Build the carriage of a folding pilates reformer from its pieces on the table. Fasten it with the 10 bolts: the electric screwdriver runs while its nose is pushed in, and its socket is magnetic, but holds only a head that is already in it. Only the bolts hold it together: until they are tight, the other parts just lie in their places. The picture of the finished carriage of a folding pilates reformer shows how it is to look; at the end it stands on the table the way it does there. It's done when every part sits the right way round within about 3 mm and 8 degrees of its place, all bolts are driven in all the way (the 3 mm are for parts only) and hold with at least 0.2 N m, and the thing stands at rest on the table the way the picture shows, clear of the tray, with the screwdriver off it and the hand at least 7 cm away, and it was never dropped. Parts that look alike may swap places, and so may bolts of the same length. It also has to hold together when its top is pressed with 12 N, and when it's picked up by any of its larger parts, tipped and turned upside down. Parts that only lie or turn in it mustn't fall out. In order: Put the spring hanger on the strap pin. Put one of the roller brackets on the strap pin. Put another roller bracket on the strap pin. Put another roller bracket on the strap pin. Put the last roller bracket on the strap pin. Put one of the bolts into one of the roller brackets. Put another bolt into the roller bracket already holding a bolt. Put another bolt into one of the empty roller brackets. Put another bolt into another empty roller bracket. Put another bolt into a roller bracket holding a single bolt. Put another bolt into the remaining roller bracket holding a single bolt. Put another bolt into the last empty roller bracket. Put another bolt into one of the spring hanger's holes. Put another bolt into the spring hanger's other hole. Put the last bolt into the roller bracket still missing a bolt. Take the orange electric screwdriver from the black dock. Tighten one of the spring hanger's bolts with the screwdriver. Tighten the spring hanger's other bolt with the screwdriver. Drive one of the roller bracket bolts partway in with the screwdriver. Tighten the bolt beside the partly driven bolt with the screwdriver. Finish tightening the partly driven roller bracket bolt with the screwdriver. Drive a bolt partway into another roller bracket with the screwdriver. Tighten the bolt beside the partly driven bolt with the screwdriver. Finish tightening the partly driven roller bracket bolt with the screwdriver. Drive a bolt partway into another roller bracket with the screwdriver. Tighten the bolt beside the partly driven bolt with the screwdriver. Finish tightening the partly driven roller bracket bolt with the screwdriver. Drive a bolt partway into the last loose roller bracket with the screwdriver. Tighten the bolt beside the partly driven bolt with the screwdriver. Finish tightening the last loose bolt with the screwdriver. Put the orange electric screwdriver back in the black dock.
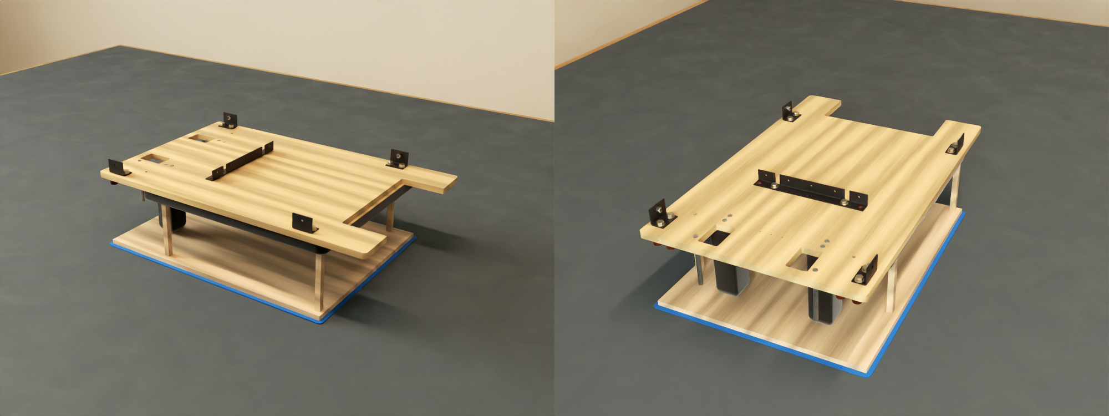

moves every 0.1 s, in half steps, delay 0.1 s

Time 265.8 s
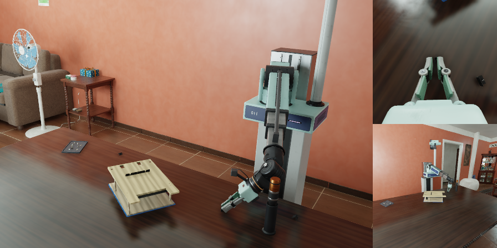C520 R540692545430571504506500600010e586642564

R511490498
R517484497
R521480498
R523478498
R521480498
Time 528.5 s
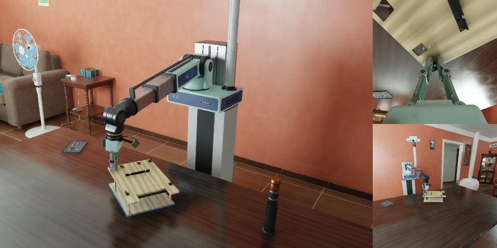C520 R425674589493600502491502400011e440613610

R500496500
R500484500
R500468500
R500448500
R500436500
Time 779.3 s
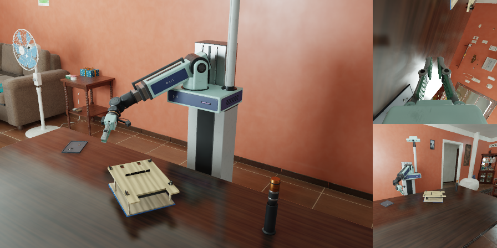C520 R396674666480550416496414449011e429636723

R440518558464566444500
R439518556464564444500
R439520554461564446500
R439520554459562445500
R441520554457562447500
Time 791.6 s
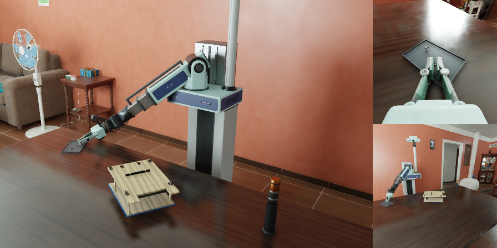C520 R359691696427533440436495576005e422658733

R532466459555478521500
R542470451563472524500
R549472444567468525500
R559474436570462528500
R564472431570460528500
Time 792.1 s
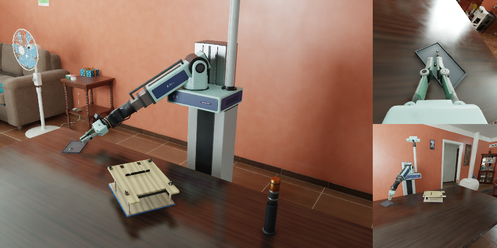C520 R367685687431545443428459555005e428646724

R565472427568456527500
R565472427566456527500
R565474427566454527500
R565476427567452525500
R567476425567446525500
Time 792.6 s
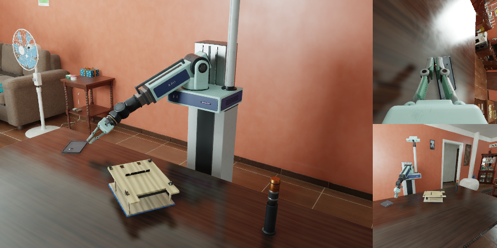C520 R380679672437558448430429506005e437635711

R569476424568442525500
R572476420567440525500
R573474418567438523500
R573476418563436522500
R572476420561434522500
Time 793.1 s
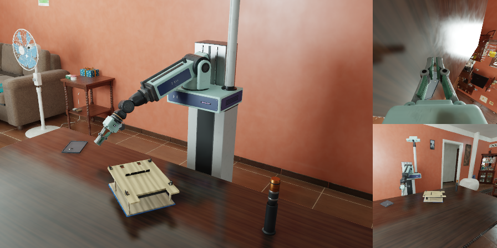C520 R395675656446571454452430448005e445625695

R572478422557432519500
R570480422554432516500
R568482419552430514500
R569484415552428514500
R571484416550424514500
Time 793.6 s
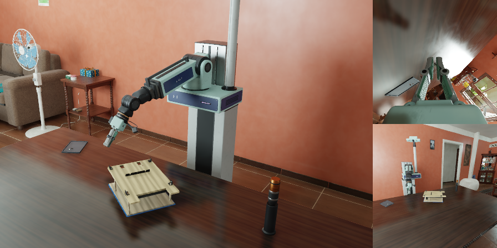C520 R410671641456581461495455411005e451617679

R571484414548422513500
R571482416547420511500
R573482416545420509500
R573484414544418506500
R574486412540416505500
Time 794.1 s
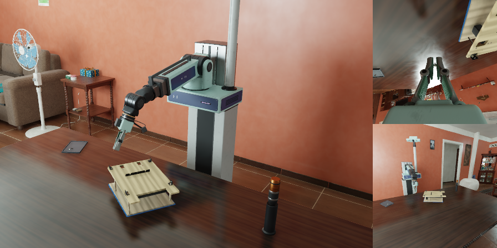C520 R424667624467589469547487413005e457611660

R574488412538412503500
R575488415536412501500
R575488418533410500500
R573488418531410498500
R568490423527412497500
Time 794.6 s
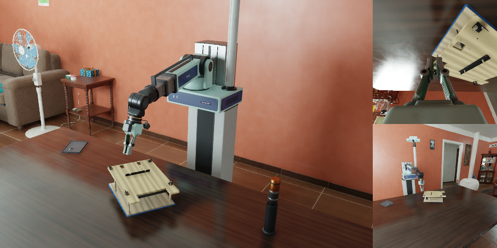C520 R440665607481596478589507455005e461607640

R563492426523416494500
R560494430522418494500
R558496432520418492500
R550500438516422491500
R540502449514428490500
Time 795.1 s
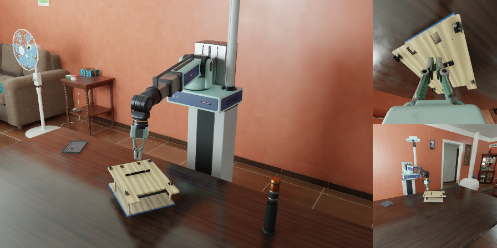C520 R452664593495599487599507513005e464605621

R529504463510444492500
R519504475507460495500
R510504488503476496500
hold
R502502498
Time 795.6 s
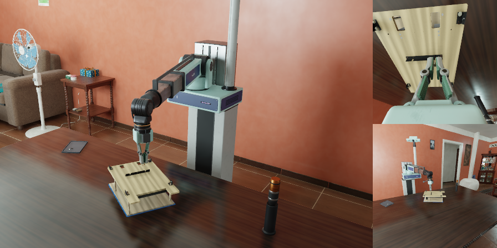C520 R457664587502600493590501544005e465605614

hold
hold
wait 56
R500504502
R500514502
R497526504
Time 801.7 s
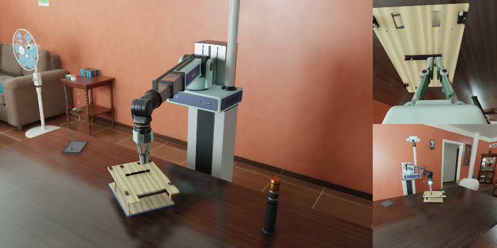C520 R457665587502600493589501545005e464606614

R497534504
R497536504
R500526502
R500516500
hold
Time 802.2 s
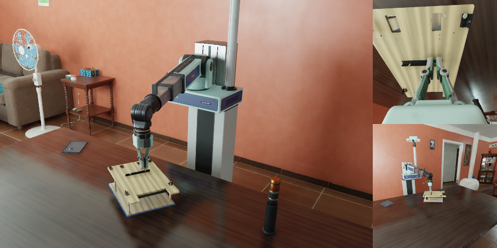C520 R457671588502600493589501545005e464611614

hold
hold
R500500500500502498500
hold
hold
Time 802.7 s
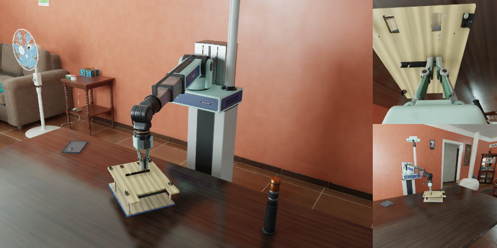C520 R457671588503600493590501545005e464611614

R500500500500500500500
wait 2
R502502500
R502502500498500502500
hold
R500504500
hold
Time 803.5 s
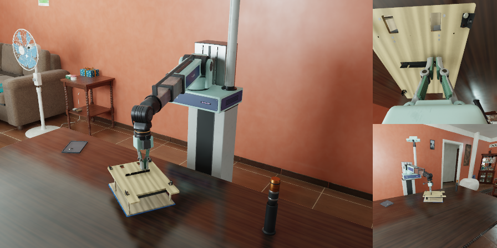C520 R457672588502600492590501545005e464611615

R500504500
R500504500
R500504500
R500504500
R500506500
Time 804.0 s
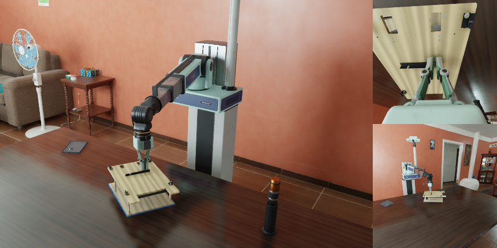C520 R457672588502600492590502545005e464612615

R500504500
hold
hold
hold
R500502500
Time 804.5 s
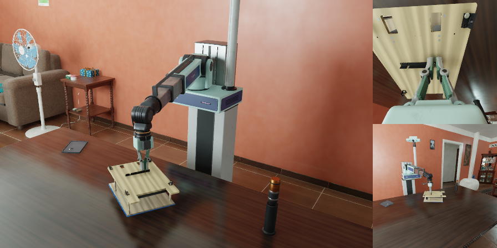C520 R457672588502600491590502545005e464612615

hold
hold
R500504500
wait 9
R500502500
R500500500
R498498500502500498500
R498496498
hold
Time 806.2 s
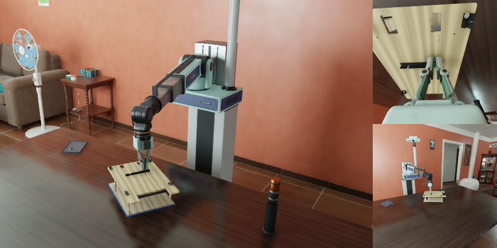C520 R457672588503600492590501545005e464612614

hold
hold
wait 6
R502502500500500502500
R502504500
hold
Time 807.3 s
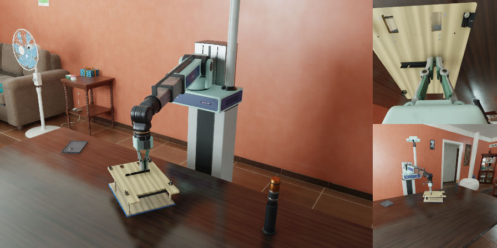C520 R457672587503600492590501545005e464611614

R500504500
R500504500
R500506500
hold
R500504500
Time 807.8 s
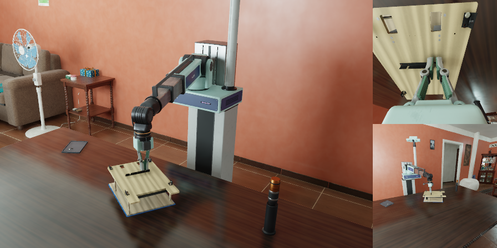C520 R457673588502600492590501545005e464612614

R500504500
R500504500
R500504500
hold
R500504502
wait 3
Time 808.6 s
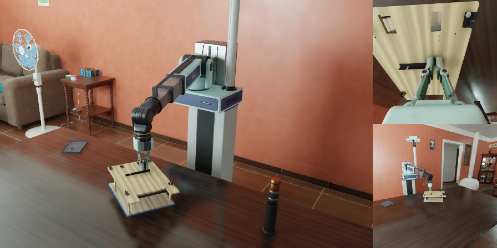C520 R457673587502600492590502545005e464613614

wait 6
R500504500498500500500
hold
hold
R500504500500500500505
hold
hold
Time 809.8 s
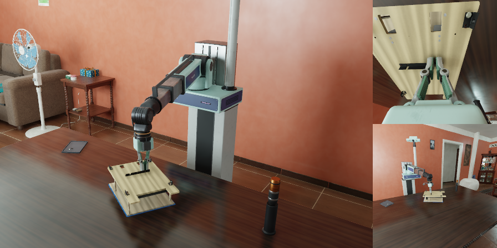C520 R457673588502600491590502545005e464613615

hold
R498502500
R498498500
R498490500
R500474500
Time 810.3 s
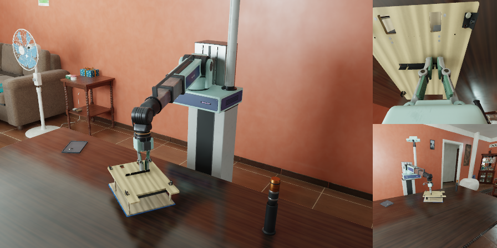C520 R457673588503600491589502545011e464613615

R500460500
R500456500
R500462500
hold
R500488500
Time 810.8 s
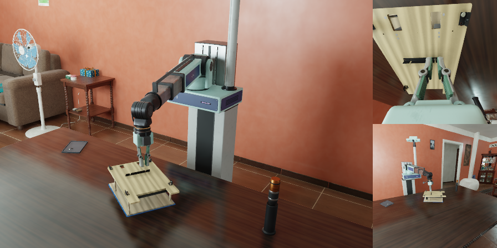C520 R457666588502600491590502545011e464606615

hold
hold
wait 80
R497498504
R488496510498500500500
R471494525
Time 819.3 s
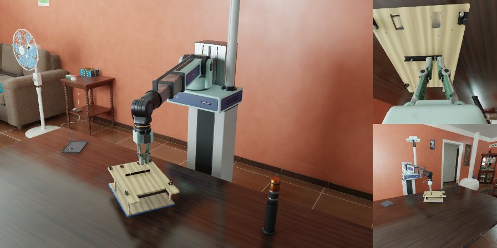C520 R457665588502600491590502545011e464606615

R451492544496498497500
R431494562494498497500
R416498578494498497500
R408504586494500497505
R406506588494500497500
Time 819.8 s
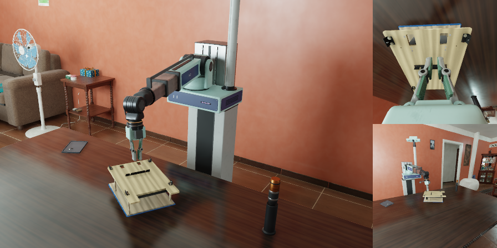C520 R445664598504599488589502545011e452605628

R408510590
R405512592496500499500
R403514594496498499500
R399512593494498497500
R397514594
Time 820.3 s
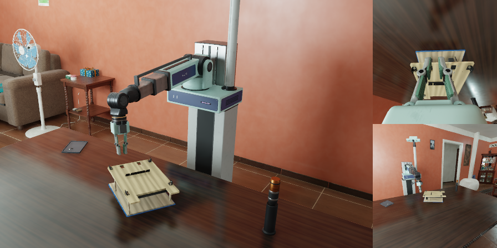C520 R428666614506599485589501545016e439607642

R397516594494500497500
R395518594
R393518594494500499500
R391520593494500497500
R393524594
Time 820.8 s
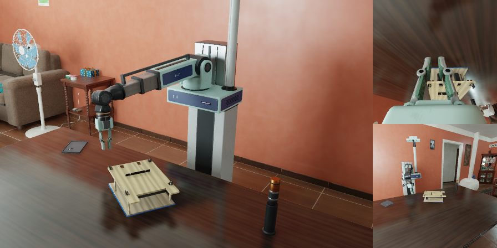C520 R404670634509598481589501546016e415611663

R395526594496500497500
R399526593496498499500
R403526594496498499500
R405526594496498499500
R408524590496500497500
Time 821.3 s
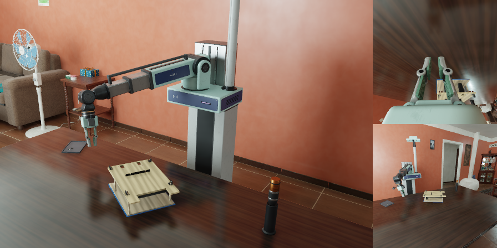C520 R385674651511597478588501547016e400615676

R412522587494500497500
R413526585
R410532587496500497500
R411536583496500497500
R419538574496500497500
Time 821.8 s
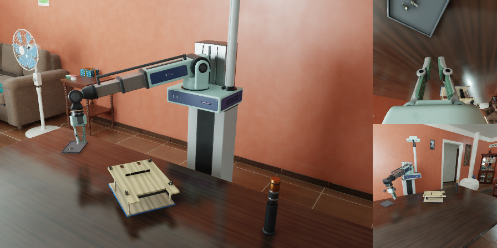C520 R367679668513596474588501547016e382620691

R435534561496498499500
R453526544
R470518527498500500500
hold
hold
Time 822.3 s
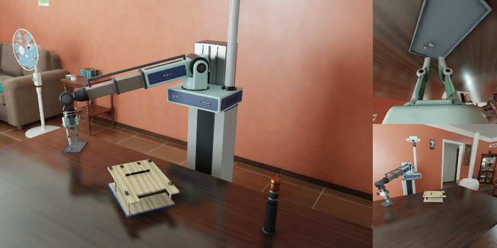C520 R354686680514595472588501547016e368626702

hold
hold
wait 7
R500500500500500500484
R500502500
R500504500
